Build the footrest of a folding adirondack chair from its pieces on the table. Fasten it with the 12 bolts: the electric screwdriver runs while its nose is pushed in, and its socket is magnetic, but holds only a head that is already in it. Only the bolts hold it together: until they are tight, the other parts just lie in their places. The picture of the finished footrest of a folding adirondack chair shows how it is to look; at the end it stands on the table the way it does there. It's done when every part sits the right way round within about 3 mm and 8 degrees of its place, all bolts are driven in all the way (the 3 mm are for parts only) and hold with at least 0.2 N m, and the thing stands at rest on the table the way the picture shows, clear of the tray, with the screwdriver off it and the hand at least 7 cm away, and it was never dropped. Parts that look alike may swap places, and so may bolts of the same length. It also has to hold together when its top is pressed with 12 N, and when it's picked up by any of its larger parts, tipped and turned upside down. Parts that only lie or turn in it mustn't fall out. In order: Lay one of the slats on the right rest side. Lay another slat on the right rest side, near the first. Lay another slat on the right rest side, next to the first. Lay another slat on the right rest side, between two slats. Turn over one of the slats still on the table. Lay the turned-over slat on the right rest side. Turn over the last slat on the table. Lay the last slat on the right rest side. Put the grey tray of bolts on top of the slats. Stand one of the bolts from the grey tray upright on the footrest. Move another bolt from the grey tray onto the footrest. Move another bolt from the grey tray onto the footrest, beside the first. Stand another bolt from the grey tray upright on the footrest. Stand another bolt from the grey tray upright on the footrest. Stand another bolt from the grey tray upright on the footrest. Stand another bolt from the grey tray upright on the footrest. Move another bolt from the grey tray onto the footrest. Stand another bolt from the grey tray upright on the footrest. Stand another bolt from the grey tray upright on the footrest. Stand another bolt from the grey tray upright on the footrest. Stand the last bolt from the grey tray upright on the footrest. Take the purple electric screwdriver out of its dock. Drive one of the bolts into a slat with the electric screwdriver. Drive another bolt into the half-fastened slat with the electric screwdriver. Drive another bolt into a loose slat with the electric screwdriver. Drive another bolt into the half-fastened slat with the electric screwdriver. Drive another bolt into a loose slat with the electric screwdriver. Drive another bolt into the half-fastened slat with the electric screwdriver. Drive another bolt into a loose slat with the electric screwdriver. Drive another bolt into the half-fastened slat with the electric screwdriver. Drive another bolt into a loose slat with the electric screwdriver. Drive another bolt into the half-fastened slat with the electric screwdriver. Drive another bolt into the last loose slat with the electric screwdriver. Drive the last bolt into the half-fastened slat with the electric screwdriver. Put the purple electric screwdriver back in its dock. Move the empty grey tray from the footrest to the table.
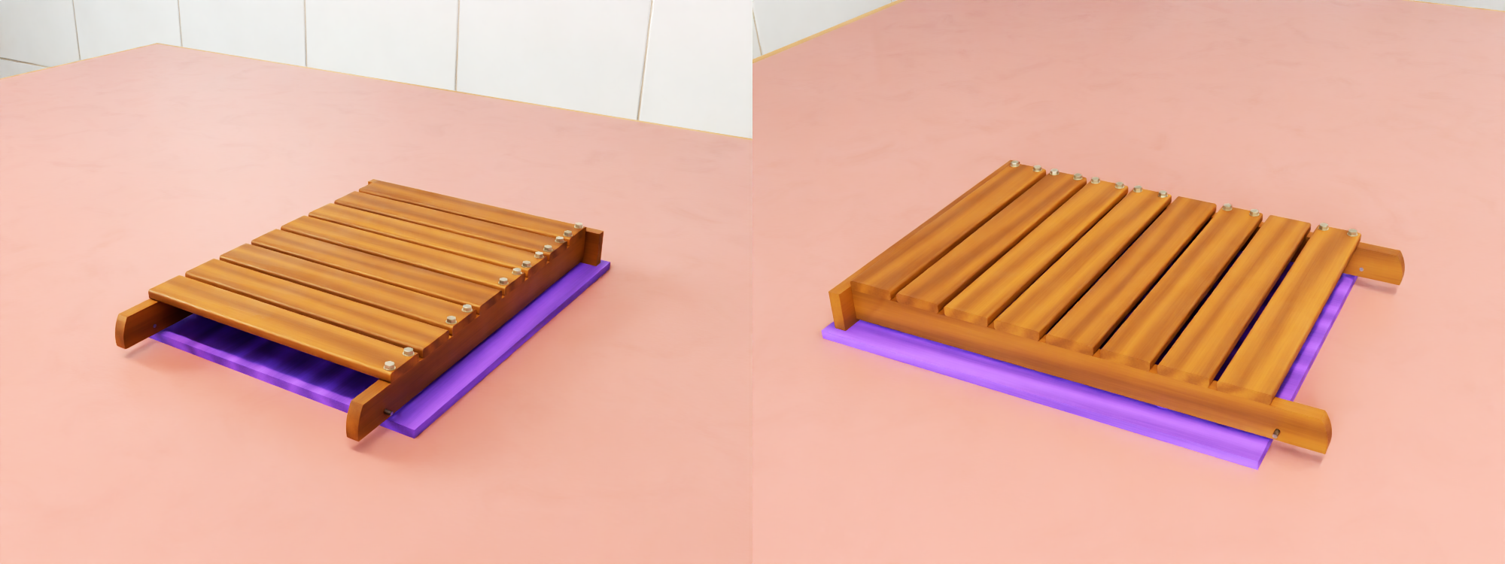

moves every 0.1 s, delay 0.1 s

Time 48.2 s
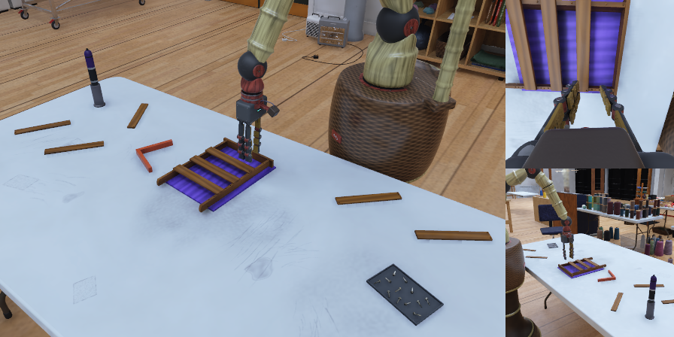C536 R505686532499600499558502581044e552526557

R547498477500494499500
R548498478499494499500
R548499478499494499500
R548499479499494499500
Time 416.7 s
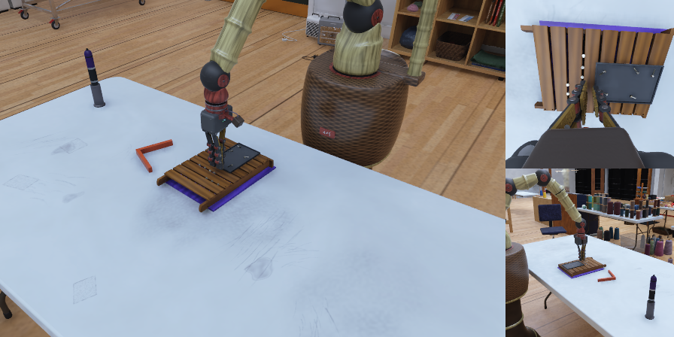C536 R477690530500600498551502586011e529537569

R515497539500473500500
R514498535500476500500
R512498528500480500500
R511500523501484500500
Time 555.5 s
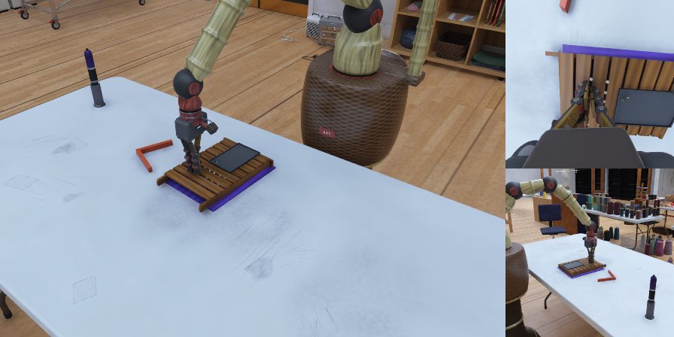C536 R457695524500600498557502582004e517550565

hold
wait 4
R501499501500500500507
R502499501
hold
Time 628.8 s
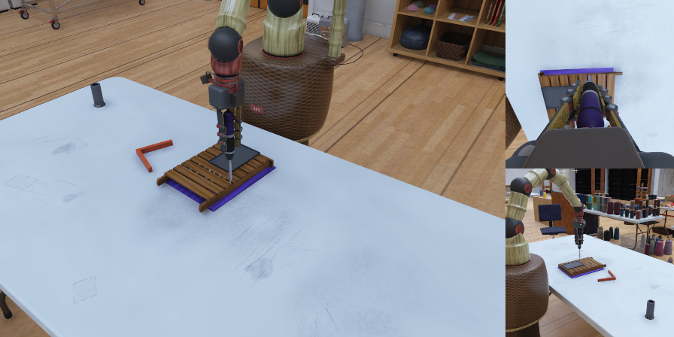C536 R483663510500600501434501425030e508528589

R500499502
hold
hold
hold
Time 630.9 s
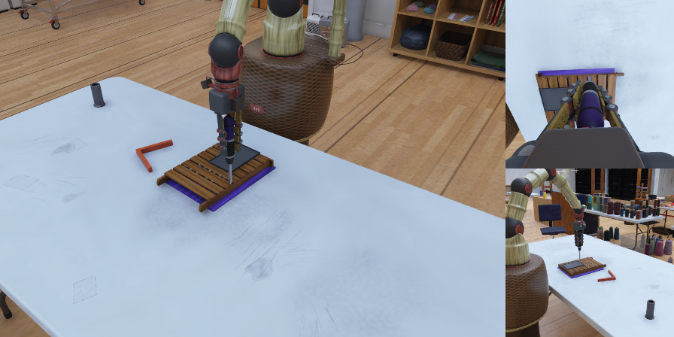C536 R483666509500600501434501425030e507530587

hold
R500503503
hold
hold
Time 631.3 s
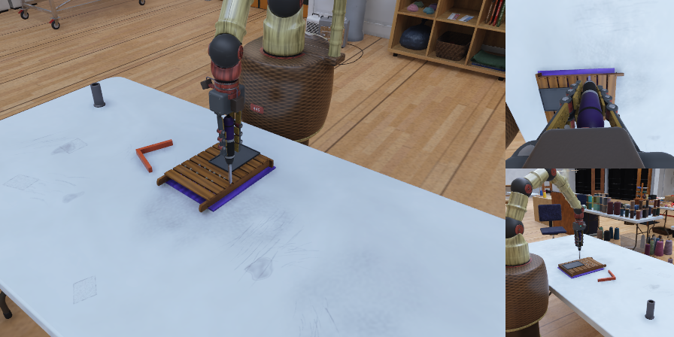C536 R483667510500600501434501425030e507530587

R500503502
R500504502
hold
hold
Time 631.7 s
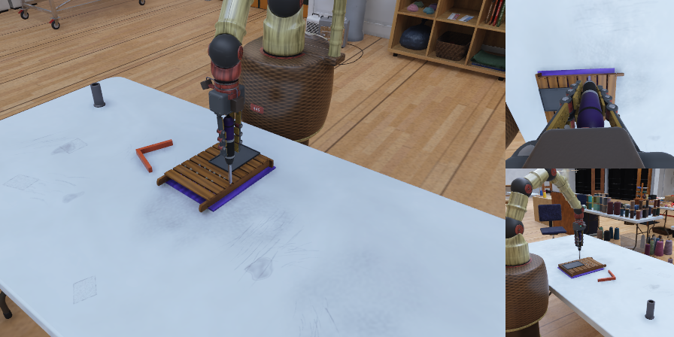C536 R483667509500600501434501425030e507530587

hold
hold
hold
hold
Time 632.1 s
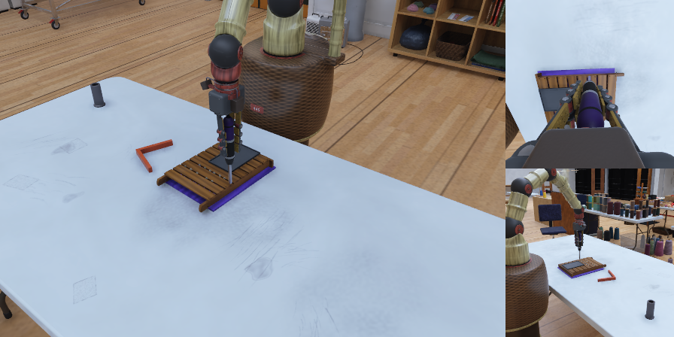C536 R483667509500600501434501425030e507530587

hold
hold
R500503503
hold
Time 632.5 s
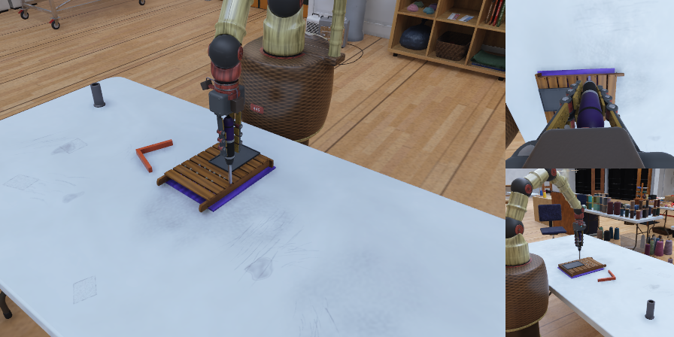C536 R483667509500600501434501425030e507530587

hold
R500503502
R500504502
hold
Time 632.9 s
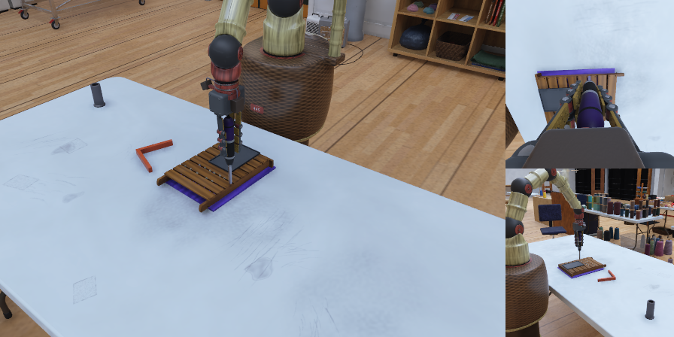C536 R483667510500600501434501425030e507530587

hold
hold
hold
hold
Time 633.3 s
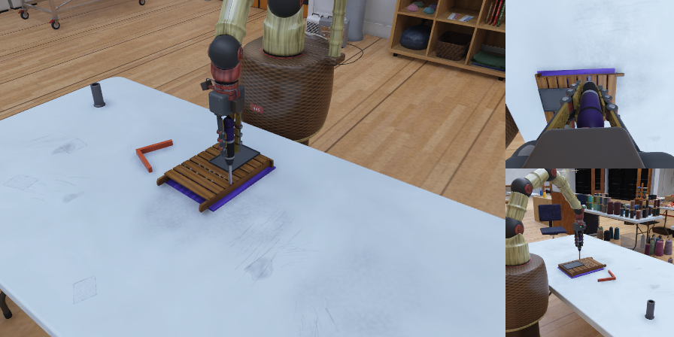C536 R483667509500600501434501425030e507531587

hold
hold
hold
R500503503
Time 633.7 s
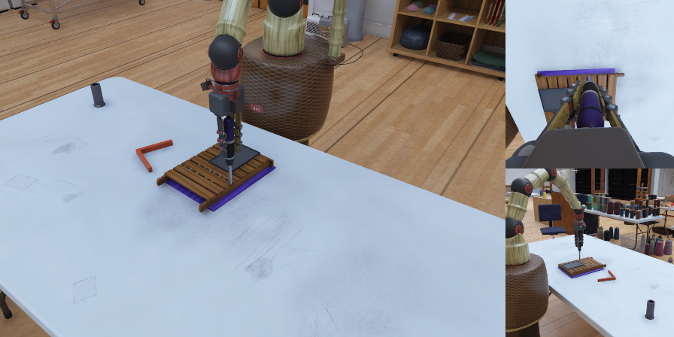C536 R483668509500600501434501425030e507531587

hold
R500503502
R500503502500501500500
hold
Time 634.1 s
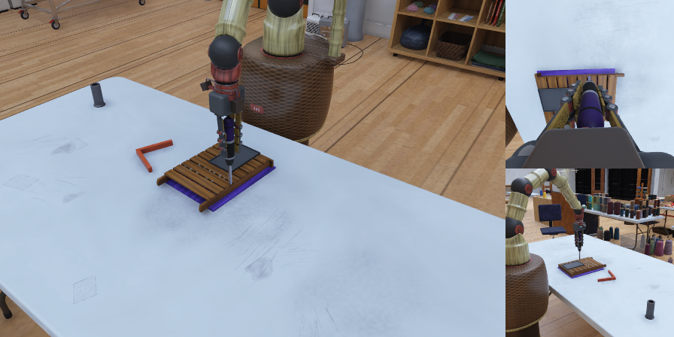C536 R483668510500600501435501424030e507531587

hold
hold
hold
hold
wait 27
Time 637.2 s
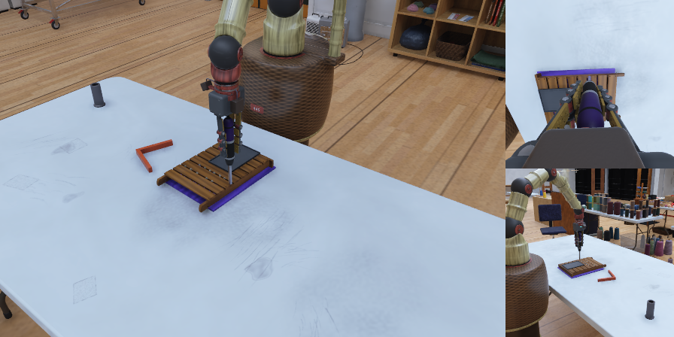C536 R483668509500600501434501425030e507531587

hold
hold
hold
hold
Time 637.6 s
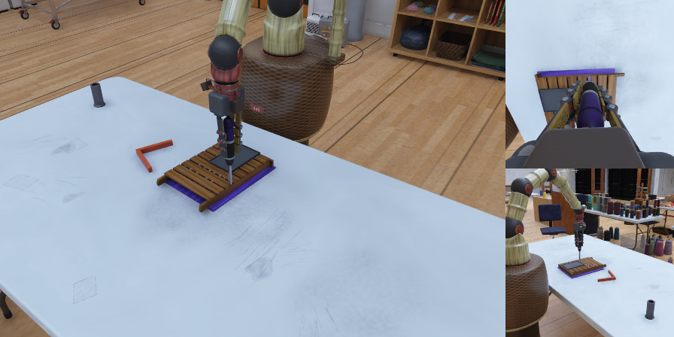C536 R483668509500600501434501425030e507531587

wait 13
R500501503
R500497503
R500493503
R500491503
R500489502
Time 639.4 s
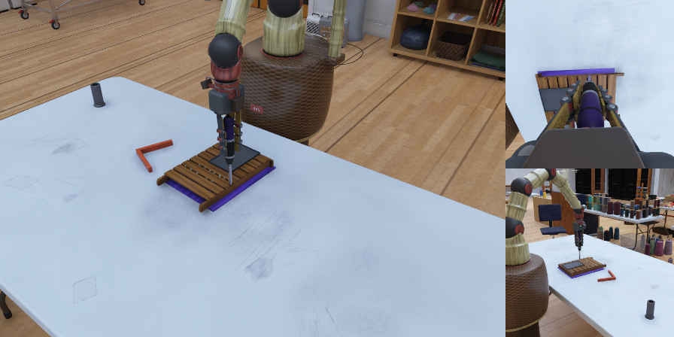C536 R483666510500600500434500425030e508529588

R500488502
R499491505
R495494509
R491495512
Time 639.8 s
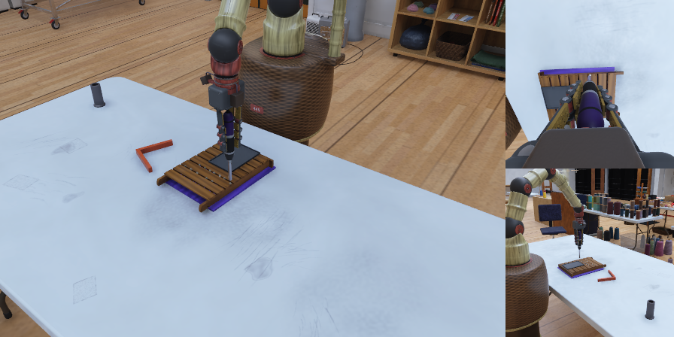C536 R482664511500600501434501425030e508528589

R490496514
R492498513
R495500509
R497500504
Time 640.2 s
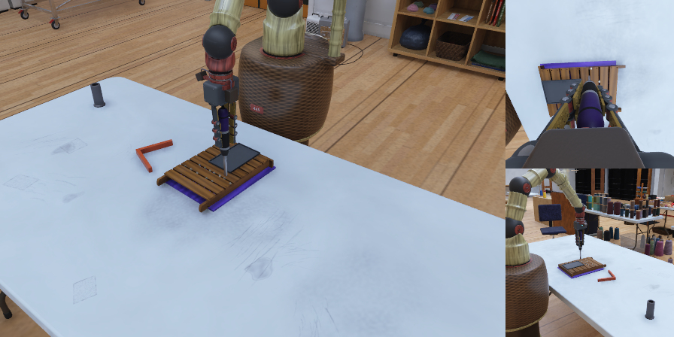C536 R479664516500600501434501425030e506526593

R499499502
hold
hold
hold
hold
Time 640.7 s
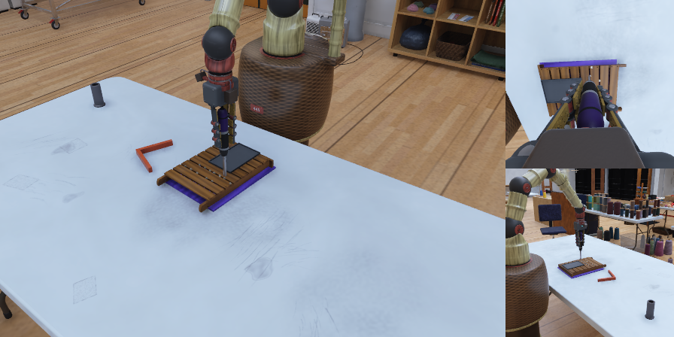C536 R478664516500600501434501425030e506526592

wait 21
R500498501
R499500500
R499501500
R499501501
R500501502
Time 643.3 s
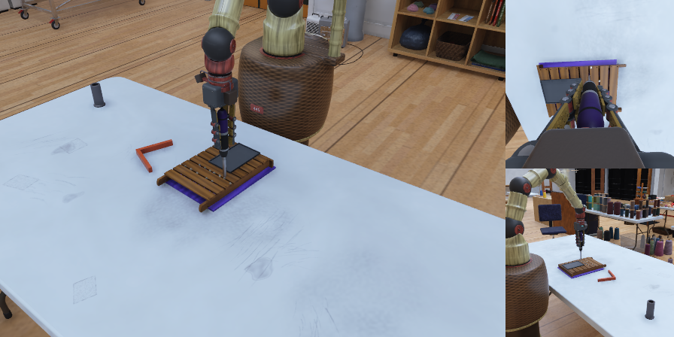C536 R478665516500600501434501425030e506527592

R500501502
R500501502
R500502502
R500504503
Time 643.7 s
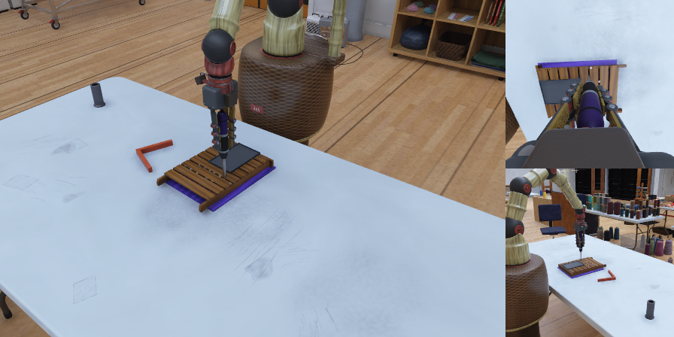C536 R478666516500600501434501425030e505527591

R500505502
R500505502
hold
hold
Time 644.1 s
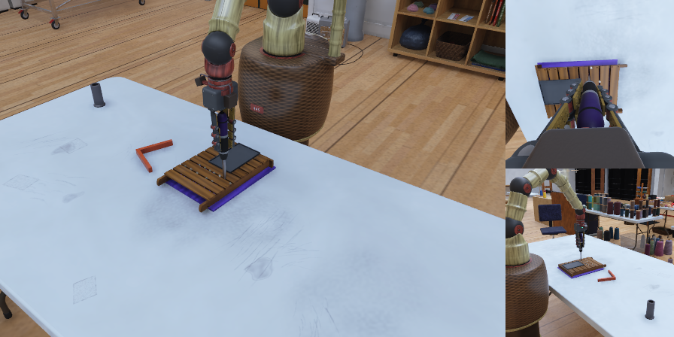C536 R478667516500600501434501425030e505528590

hold
hold
hold
hold
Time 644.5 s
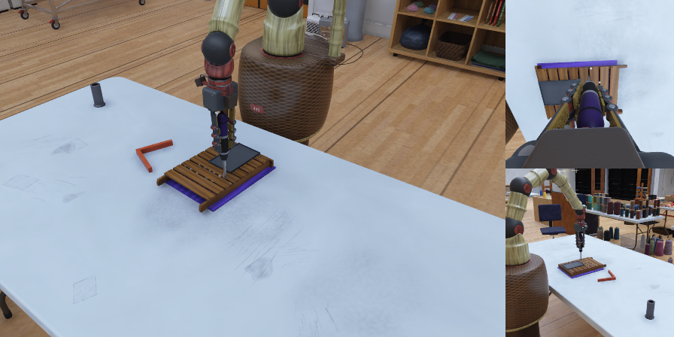C536 R478667516500600501434501425030e505528591

R500502503
hold
hold
hold
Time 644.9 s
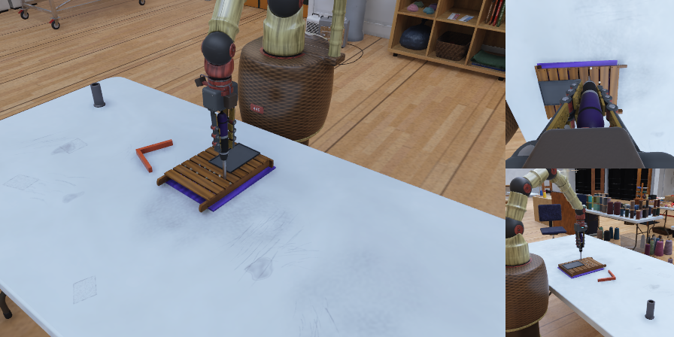C536 R478667516500600501434501425030e505528591

hold
hold
hold
hold
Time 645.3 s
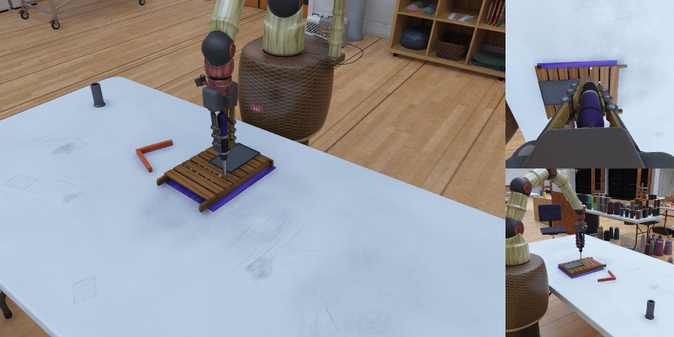C536 R478667516500600501434501425030e505528591

hold
hold
hold
hold
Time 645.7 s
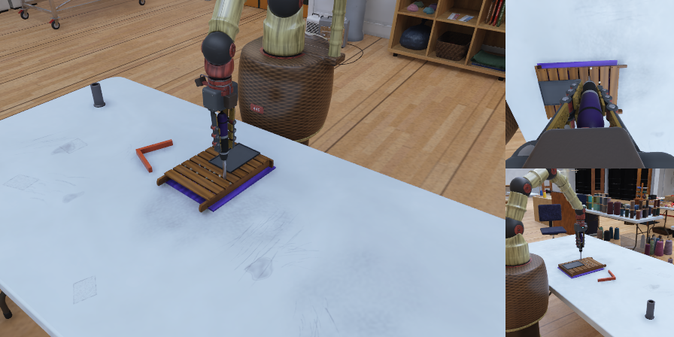C536 R478667516500600501434501425030e505528591

hold
hold
hold
hold
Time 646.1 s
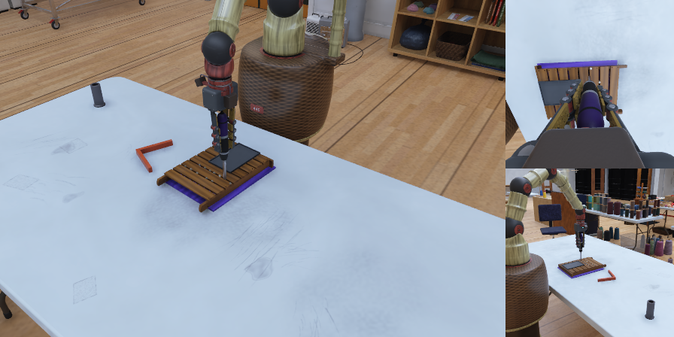C536 R478667516500600501434501425030e505528591

hold
hold
hold
hold
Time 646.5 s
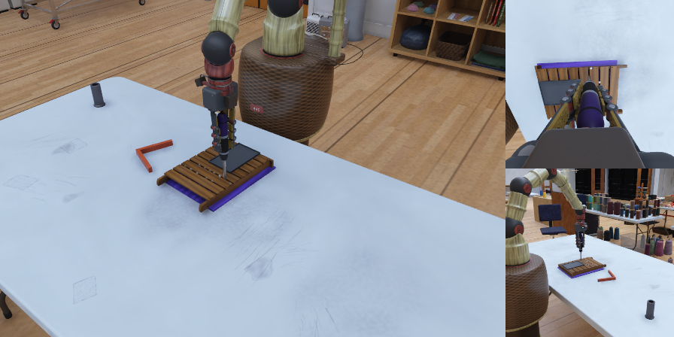C536 R478667516500600501434501425030e505528591

hold
R500501503
R500496502
R500491501
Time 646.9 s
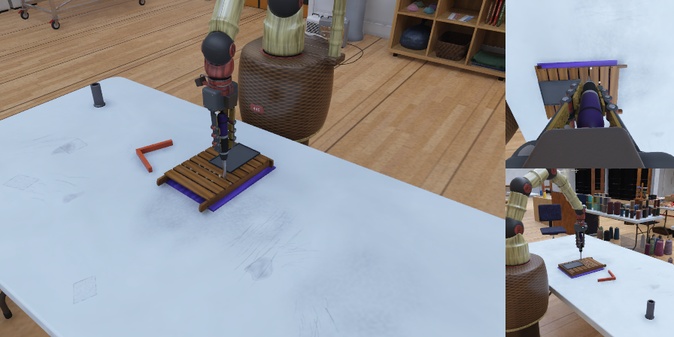C536 R478667516500600501434501425030e505528591

R500486501
R500480500
R501479496
R502483490
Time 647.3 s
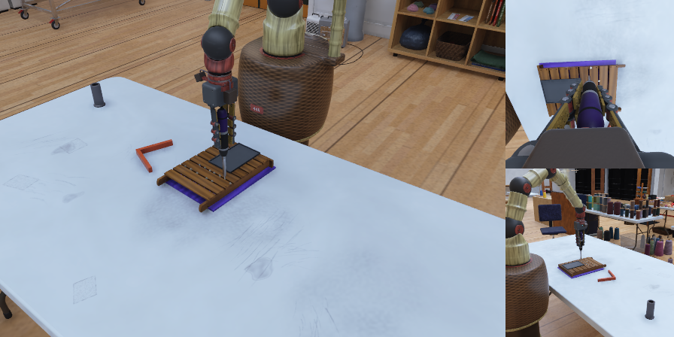C536 R478662515500600501434501425030e506525593

R503492482
R503499479
R502503484
R500503491
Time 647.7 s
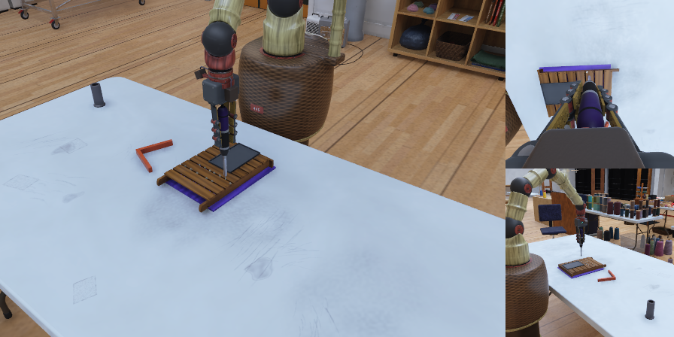C536 R479660508500600502434501425030e507528589

R499503498
R499502502
hold
hold
